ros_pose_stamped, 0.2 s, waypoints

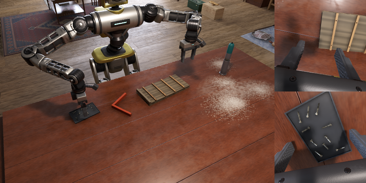R 344 -334 44, -1 0 -100, 100 -5 -1, 110. L 360 320 182, 0 0 -100, 0 -100 0, 60. Base. Camera 1241 -427 880, -69 32 -65, 43 90 -1
right_pose: {position: {x: 0.3439, y: -0.3338, z: 0.0440}, orientation: {x: -0.724, y: -0.689, z: 0.007, w: 0.003}}
right_gripper: {position: 0.1098}
left_pose: {position: {x: 0.3596, y: 0.3197, z: 0.1819}, orientation: {x: -1.000, y: 0.000, z: 0.000, w: 0.002}}
left_gripper: {position: 0.0601}
base: {forward: 0.0000, left: 0.0000, turn_left: 0.000}

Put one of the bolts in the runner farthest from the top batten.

right_pose: {position: {x: 0.3320, y: -0.3341, z: 0.0848}, orientation: {x: -0.951, y: -0.306, z: 0.034, w: -0.002}}
left_pose: {position: {x: 0.3593, y: 0.3199, z: 0.1821}, orientation: {x: -1.000, y: 0.000, z: 0.000, w: 0.001}}
base: {forward: 0.0005, left: 0.0000, turn_left: 0.000}
